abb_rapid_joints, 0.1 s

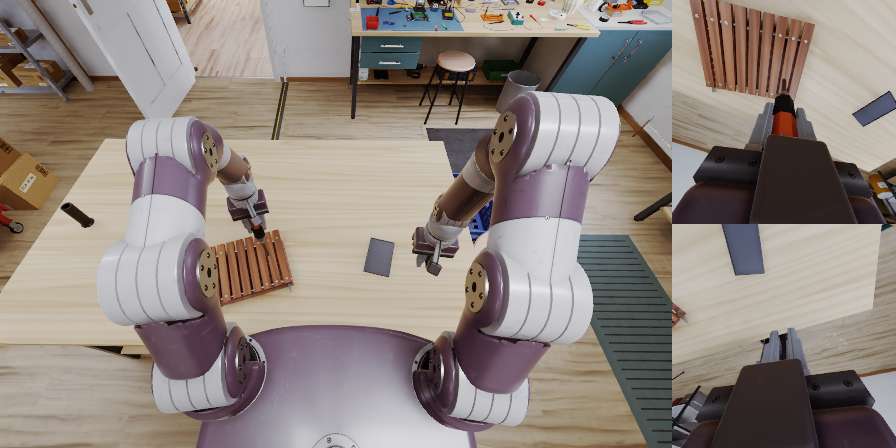R joints 7 24 16 126 1 14 -2, 352 -220 1054, -1 1 -100, -11 -99 -1, 12. L joints 8 26 39 82 0 33 12, 462 245 1036, -2 0 -100, 34 -94 -1, 31. Torso joints 867. Base. Camera 15 3 1731, 55 1 -83, 2 -100 0
T_ROB_R: MoveAbsJ [6.5,24.3,16.1,126.0,1.2,13.7,-1.5], vmax, fine, tool0;
T_ROB_R: g_MoveTo 11.9;
T_ROB_L: MoveAbsJ [8.1,25.9,39.2,81.8,-0.4,33.2,12.1], vmax, fine, tool0;
T_ROB_L: g_MoveTo 30.7;
Set_torso [867.2];
Set_base [0.0,0.0,0.0];

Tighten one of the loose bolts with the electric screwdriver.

T_ROB_L: MoveAbsJ [8.1,26.3,39.0,81.3,-0.3,33.4,12.0], vmax, fine, tool0;
T_ROB_L: g_MoveTo 0.0;
Set_base [0.1,0.1,0.0];
